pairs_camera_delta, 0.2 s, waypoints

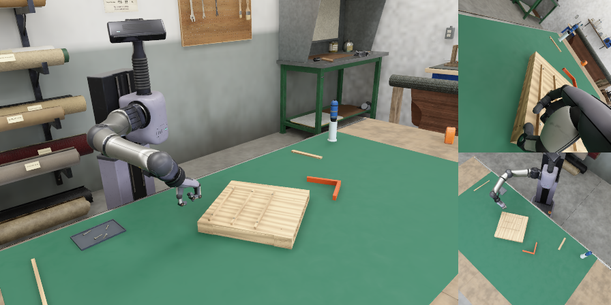R -126 163 1143, 5 93 37, 70 -30 65, 10, tips 14 24 91, 14 56 92, 5 37 62, -9 34 56. Base. Camera 654, -4 -93 -37

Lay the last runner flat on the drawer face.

position x=+0 y=+0 z=+0 grip=-1 thumb thumb_x=+0 thumb_y=+0 thumb_z=-1 index index_x=+0 index_y=-1 index_z=+0 middle middle_x=+0 middle_y=+0 middle_z=+0 ring ring_x=+0 ring_y=+0 ring_z=+0 | base forward=-22 left=-48 turn_left=-1.9
